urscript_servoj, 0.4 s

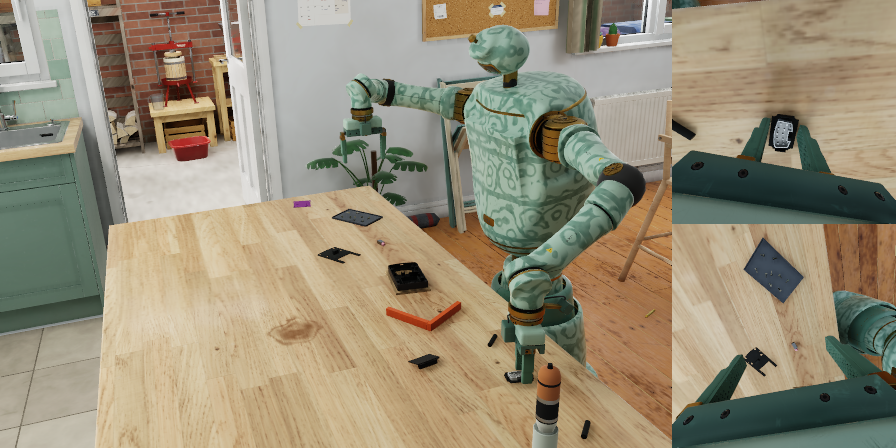R joints 107 59 -80 117 145 -127 19, 442 -269 1012, 0 0 -100, -100 8 0, 110. L joints 97 80 -114 73 118 -74 -5, 421 611 778, -1 0 -100, 31 95 0, 38. Torso joints 255. Base. Camera 1079 1593 1566, -26 -89 -37, -95 30 -6
servoj([1.8742, 1.0350, -1.4040, 2.0491, 2.5284, -2.2162, 0.3309]) # right
rq_move(0) # right
servoj([1.6873, 1.3944, -1.9846, 1.2813, 2.0648, -1.2942, -0.0929]) # left
rq_move(166) # left
set_torso([0.255])
set_base([0.000, 0.000, 0.0000])

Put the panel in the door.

servoj([1.8730, 1.0346, -1.4041, 2.0489, 2.5268, -2.2160, 0.3310]) # right
servoj([1.6831, 1.3922, -1.9837, 1.2769, 2.0664, -1.2918, -0.0962]) # left
rq_move(255) # left
set_base([0.000, 0.000, 0.0001])
